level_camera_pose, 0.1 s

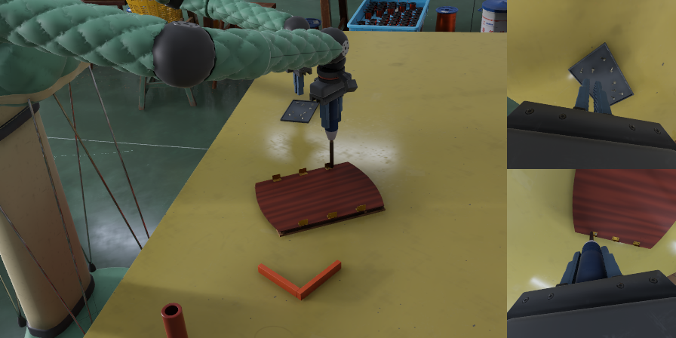R 141 727 1354, 0 100 3, -75 2 -66, 36. L 79 832 1775, -1 100 0, 38 0 -92, 9. Camera 1655, -5 54 84, 100 9 0
R535682588500600503425502434036 L520708694499600500538500408009

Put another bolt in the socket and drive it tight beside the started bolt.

R535683588500600504425502434000 L520708694499600500538500408010
